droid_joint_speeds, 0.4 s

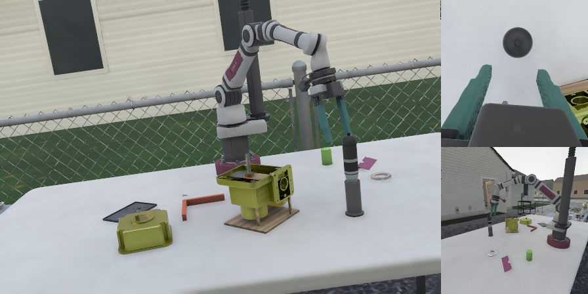R joints -28 43 62 -19 70 -19, 503 261 969, 22 11 -97, 46 -89 0, 55. Camera 1689 -28 1258, -97 -2 -23, 2 99 -14

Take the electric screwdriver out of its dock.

[0.01, 0.14, -0.12, 0.01, -0.03, 0.00, 0.32]
